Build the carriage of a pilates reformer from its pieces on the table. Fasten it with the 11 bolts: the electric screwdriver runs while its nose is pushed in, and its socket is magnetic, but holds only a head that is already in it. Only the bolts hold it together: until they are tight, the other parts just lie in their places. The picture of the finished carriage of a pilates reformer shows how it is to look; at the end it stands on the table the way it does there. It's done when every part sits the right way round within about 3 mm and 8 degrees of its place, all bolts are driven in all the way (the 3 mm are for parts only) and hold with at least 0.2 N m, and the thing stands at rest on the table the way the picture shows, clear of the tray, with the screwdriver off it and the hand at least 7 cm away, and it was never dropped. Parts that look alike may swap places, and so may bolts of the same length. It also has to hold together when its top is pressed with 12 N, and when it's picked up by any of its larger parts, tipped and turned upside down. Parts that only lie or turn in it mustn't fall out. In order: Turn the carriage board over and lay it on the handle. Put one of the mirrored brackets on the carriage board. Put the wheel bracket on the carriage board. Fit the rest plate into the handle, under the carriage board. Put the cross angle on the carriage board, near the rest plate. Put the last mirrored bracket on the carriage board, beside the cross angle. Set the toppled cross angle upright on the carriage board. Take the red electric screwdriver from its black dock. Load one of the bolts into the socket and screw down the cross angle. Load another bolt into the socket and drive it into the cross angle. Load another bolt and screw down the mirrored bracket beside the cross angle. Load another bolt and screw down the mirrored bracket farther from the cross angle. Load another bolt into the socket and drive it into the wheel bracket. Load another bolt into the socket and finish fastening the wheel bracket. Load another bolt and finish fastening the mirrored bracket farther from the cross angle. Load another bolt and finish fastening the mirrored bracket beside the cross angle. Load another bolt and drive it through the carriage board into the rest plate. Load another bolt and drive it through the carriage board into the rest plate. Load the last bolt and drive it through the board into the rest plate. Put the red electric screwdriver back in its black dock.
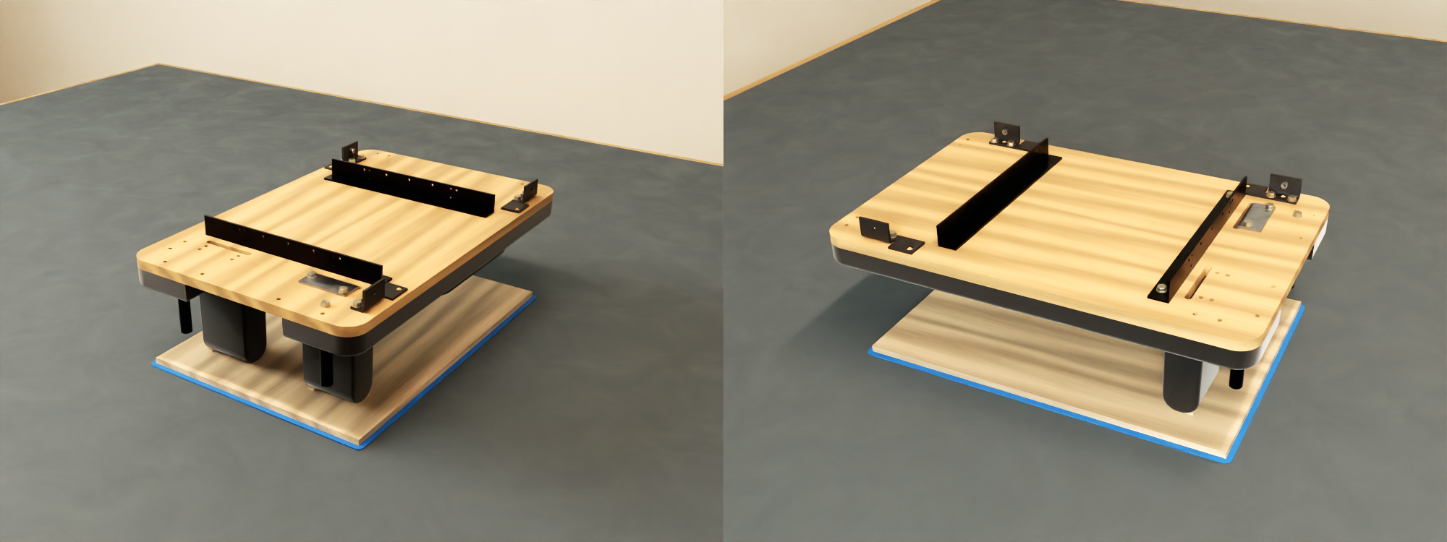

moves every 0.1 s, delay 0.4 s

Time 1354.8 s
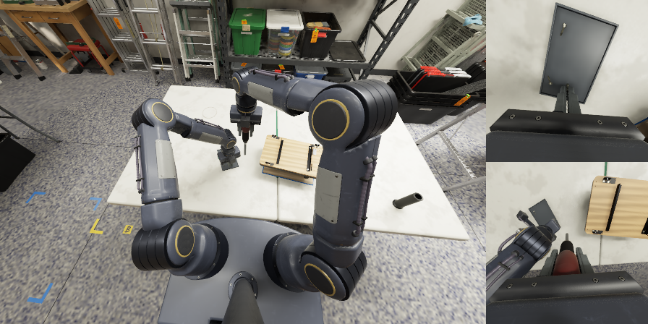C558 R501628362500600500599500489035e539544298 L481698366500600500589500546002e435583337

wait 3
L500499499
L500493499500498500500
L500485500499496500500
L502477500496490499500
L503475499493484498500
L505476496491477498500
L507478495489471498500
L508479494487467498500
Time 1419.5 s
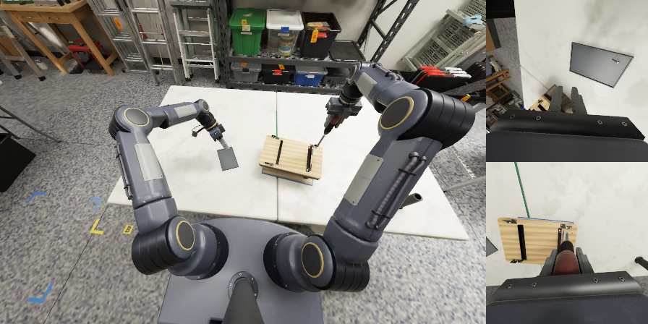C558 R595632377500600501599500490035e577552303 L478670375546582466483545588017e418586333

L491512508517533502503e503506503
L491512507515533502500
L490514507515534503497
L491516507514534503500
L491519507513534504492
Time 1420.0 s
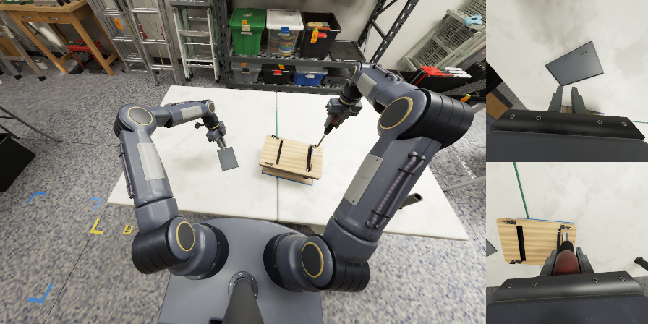C558 R596632378500600501599500490035e577552303 L473676380527593475538514591017e421585334

L491520508512535505500
L492518508511534505500
L493516506509529505500
L494514505508525504500
L497508503505516502500
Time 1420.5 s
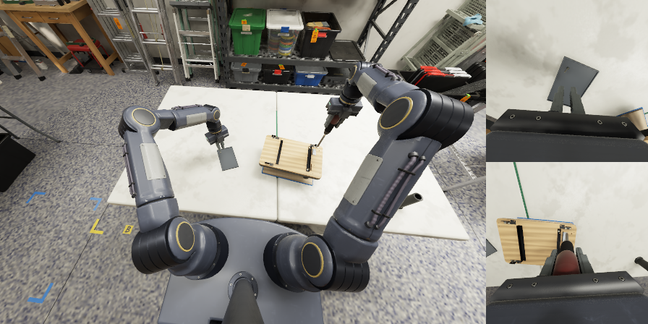C558 R596632378500600501599500490035e577552303 L469683384511599487582498557012e422588335

hold
hold
hold
hold
hold
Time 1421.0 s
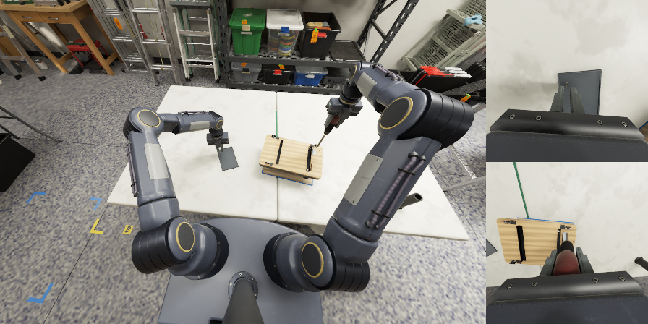C558 R596632378500600501599500490035e577552303 L465692388500600500599500510012e423590336

hold
L500500499501500500500
hold
L499499499
hold
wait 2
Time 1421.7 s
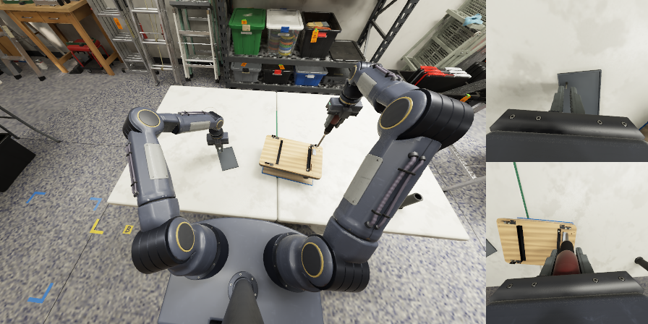C558 R596632378500600501599500490035e577552303 L465692387500600500599500510012e423590336

hold
hold
hold
hold
hold
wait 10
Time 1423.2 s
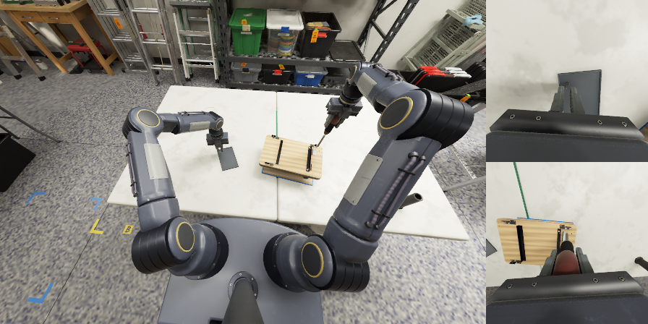C558 R596632378500600501599500490035e577552303 L465692388500600500599500510012e423590336

hold
hold
hold
hold
hold
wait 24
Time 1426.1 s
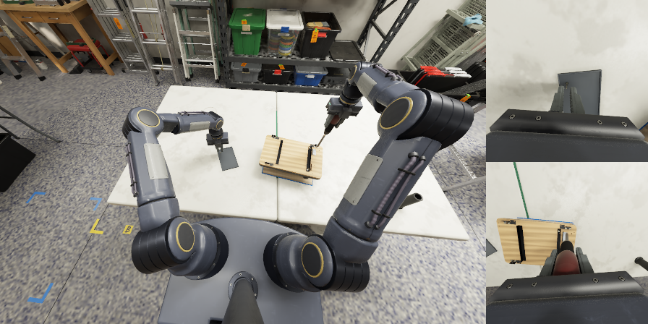C558 R596632378500600501599500490035e577552303 L465692388500600500599500510012e423590336

hold
hold
hold
hold
hold
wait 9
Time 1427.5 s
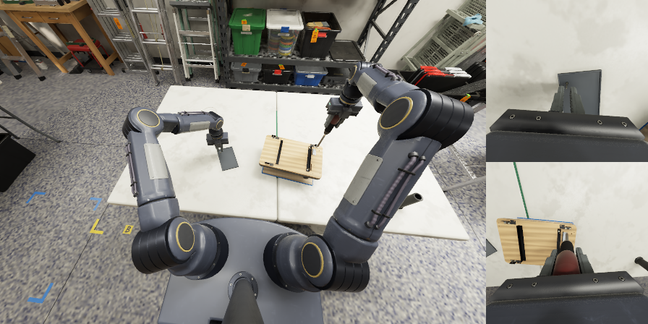C558 R596632378500600501599500490035e577552303 L465692388500600500599500510012e423590336

hold
hold
hold
hold
hold
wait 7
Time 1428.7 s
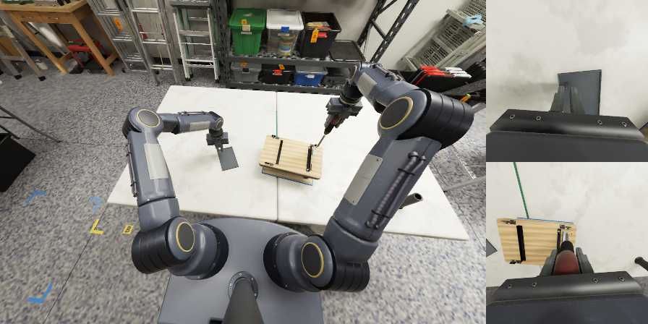C558 R596632378500600501599500490035e577552303 L465692388500600500599500510012e423590336

hold
hold
hold
hold
hold
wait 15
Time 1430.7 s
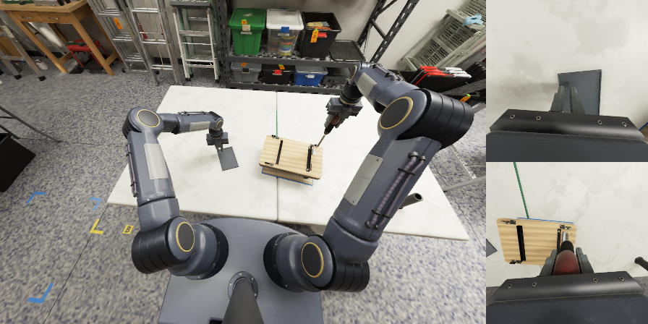C558 R596632378500600501599500490035e577552303 L465692388500600500599500510012e423590336

hold
hold
hold
hold
hold
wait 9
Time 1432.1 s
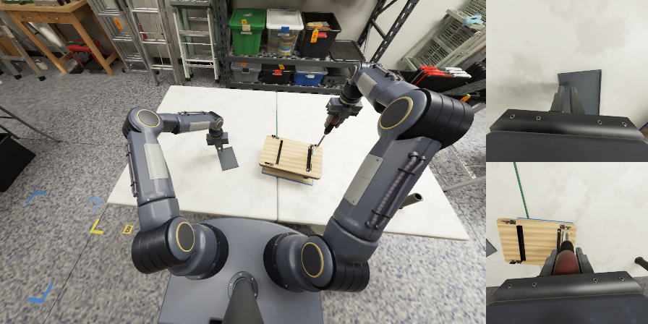C558 R596632378500600501599500490035e577552303 L465692388500600500599500510012e423590336

hold
hold
hold
hold
hold
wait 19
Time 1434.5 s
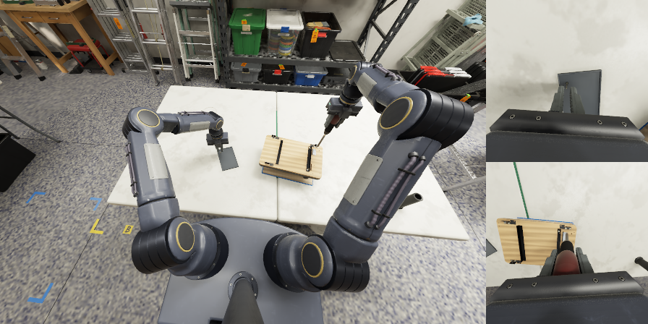C558 R596632378500600501599500490035e577552303 L465692388500600500599500510012e423590336

hold
hold
hold
hold
hold
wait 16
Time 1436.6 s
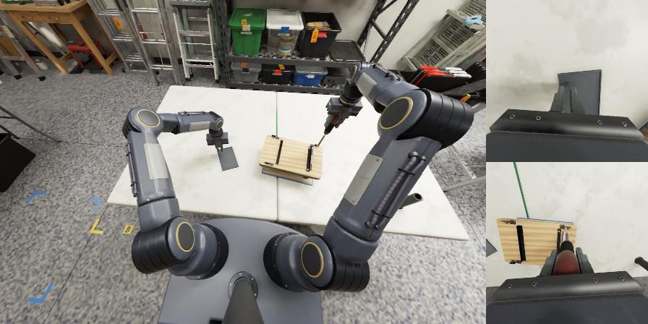C558 R596632378500600501599500490035e577552303 L465692388500600500599500510012e423590336

hold
hold
hold
hold
hold
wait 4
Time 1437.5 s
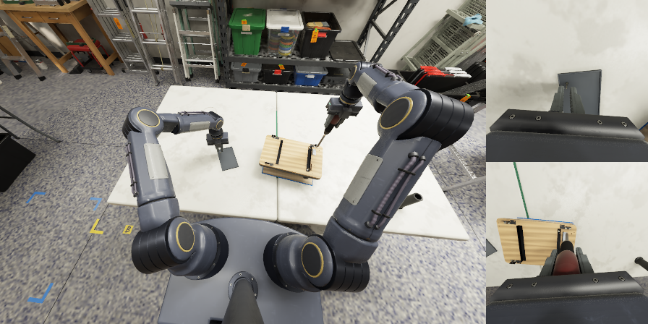C558 R596632378500600501599500490035e577552303 L465692388500600500599500510012e423590336

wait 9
R499499498 L500501499
R498503496 L499505499
R498505495 L499509499
R499504497 L498511500
R499503499 L499510500
L499507499
R499500499 L500504499
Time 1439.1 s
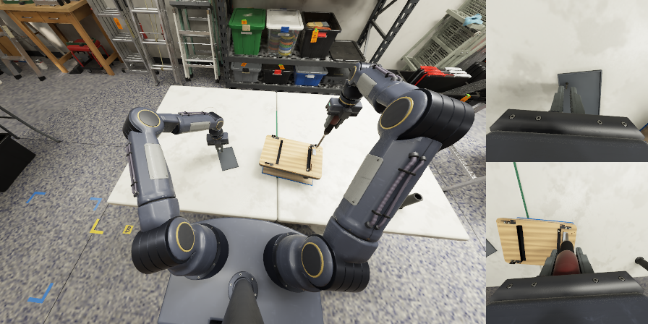C558 R595633377500600501599500490035e577552303 L465693388500600500599500510012e423591336

R499500499
R500501499
R500501499 L500499499
R500501499
hold
